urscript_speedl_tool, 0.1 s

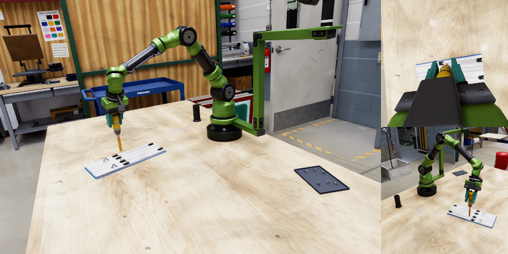R -345 318 1037, -27 90 33, 77 0 64, 34. Camera 473, -3 33 94, 100 8 0

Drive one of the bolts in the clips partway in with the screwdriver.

speedl(in_tool([0.006, -0.012, 0.003, 0.00, 0.00, 0.00]), a=5)
rq_move(255)
